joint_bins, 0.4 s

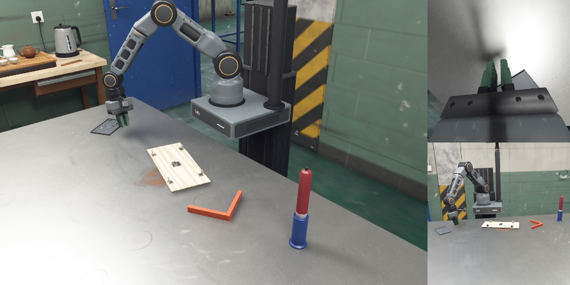R joints 29 43 101 14 43 44, 461 -190 813, -3 20 -98, 99 10 -1, 11. Torso joints 480. Base. Camera 964 1217 1477, -50 -73 -47, -82 57 -2

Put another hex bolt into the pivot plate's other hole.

150 137 113 149 123 192 29 128 128 128 128
